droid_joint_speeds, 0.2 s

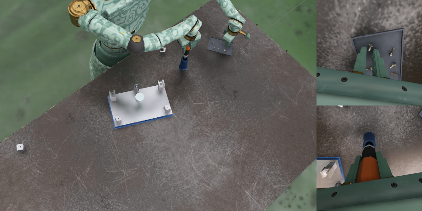R joints 100 -13 -90 68 125 -109 128, 457 137 178, 0 0 -100, 22 98 0, 30. L joints 51 55 -46 78 -147 103 -8, 512 444 15, 0 0 -100, 19 -98 0, 13. Torso joints 274. Base. Camera 1129 -755 1795, -29 31 -90, 65 76 6

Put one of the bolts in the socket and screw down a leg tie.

[0.37, 0.01, 0.13, -0.02, 0.45, -0.26, 0.11, 0.99, 0.00, 0.00, 0.00, 0.00, 0.00, 0.00, 0.00, 0.88, 0.000, 0.000, 0.000, 0.00]
